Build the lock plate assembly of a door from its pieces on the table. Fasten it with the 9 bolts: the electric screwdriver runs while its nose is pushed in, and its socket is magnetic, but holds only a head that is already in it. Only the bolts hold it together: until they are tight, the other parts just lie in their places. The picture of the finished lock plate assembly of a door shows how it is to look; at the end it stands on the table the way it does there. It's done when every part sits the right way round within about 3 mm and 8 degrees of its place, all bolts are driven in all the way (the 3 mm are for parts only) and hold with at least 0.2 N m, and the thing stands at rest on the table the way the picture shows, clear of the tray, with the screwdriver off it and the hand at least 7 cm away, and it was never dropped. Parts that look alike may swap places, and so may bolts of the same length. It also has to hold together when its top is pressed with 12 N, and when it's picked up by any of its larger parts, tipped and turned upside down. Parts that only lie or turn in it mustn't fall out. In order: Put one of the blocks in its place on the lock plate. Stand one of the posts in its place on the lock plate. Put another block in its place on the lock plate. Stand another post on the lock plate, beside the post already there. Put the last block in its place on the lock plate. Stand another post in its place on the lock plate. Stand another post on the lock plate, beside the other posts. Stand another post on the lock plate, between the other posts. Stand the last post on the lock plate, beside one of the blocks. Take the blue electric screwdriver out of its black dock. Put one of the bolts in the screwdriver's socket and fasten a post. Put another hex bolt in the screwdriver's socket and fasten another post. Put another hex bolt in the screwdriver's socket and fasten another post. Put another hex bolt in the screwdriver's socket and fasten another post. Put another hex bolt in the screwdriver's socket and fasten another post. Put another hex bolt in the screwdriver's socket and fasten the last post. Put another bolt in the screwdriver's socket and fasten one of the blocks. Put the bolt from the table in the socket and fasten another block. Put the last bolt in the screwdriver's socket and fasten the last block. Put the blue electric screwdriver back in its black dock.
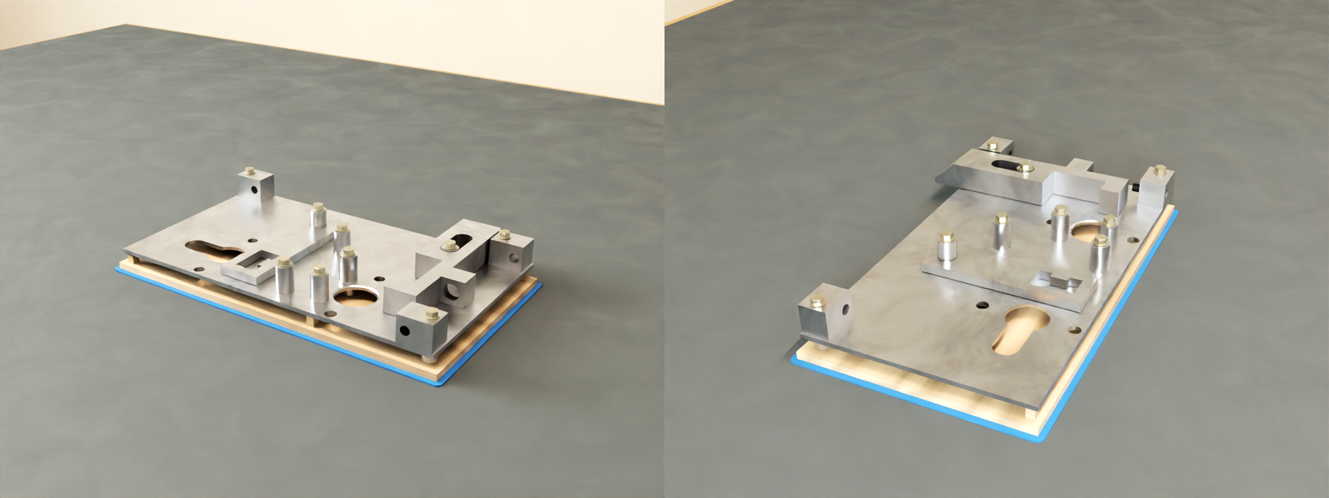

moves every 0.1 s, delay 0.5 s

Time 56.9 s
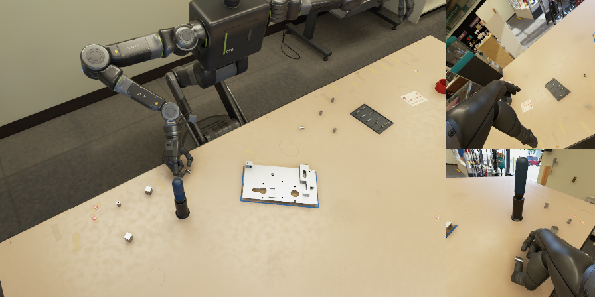C550 R470762441545587480460499408013t518527606i517567608m506543574r490540566l479539560e394685501 L658672561499600501446499584096t515512623i521394624m504394625r487393622l472396602e638689622

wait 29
R500501500
R500503499500499500500
R499504499
R499504499
R500504500
R500504500
R500503500
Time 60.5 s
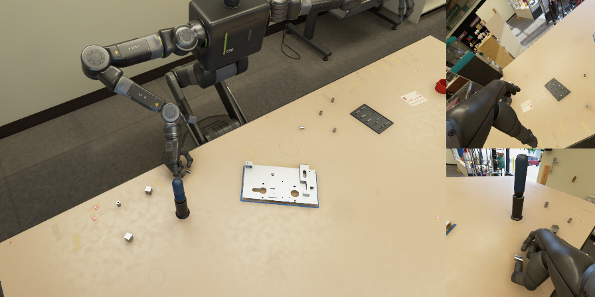C550 R470763441545587480461499408013t518527606i517567608m506543574r490540566l479539560e394686501 L658672561499600501446499584096t515512623i521394624m504394625r487393622l472396602e638689622

R500502500i500499500
Rt500505500i501495500
R500501500
Ri501495500
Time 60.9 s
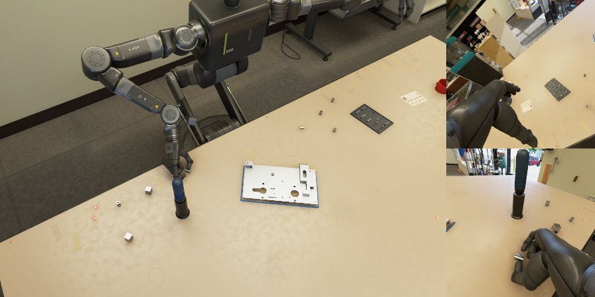C550 R470765441545587481461499408013t518527606i517567608m506543574r490540566l479539560e394686500 L658672561499600501446499584096t515512623i521394624m504394625r487393622l472396602e638689622

Ri500495500
Ri500495500
Rt499502500i500495500
Rt499503500i500495500
Rt499504500i500495500e501497498
